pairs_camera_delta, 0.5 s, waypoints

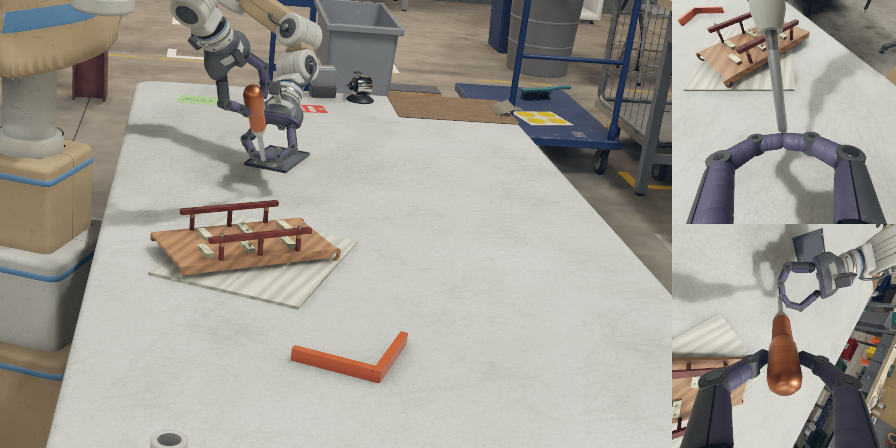R -146 -219 1958, 35 61 71, 63 -71 31, 29, tips 0 -24 145, 0 22 146. L -140 -119 2126, -26 85 -46, -96 -18 21, 0, tips 0 6 128, 0 -6 129. Base. Camera 739, 9 -93 -36

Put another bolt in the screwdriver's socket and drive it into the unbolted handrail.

R: position x=-1 y=+1 z=-1 rotation rx=+2.5 ry=+6.0 rz=+14.2 grip=-15 thumb thumb_x=+0 thumb_y=+24 thumb_z=-10 index index_x=+0 index_y=-34 index_z=-17 | L: position x=-1 y=-1 z=-1 thumb thumb_x=+0 thumb_y=-1 thumb_z=+0 index index_x=+0 index_y=+4 index_z=-3 | base forward=+0 left=+0 turn_left=+0.0
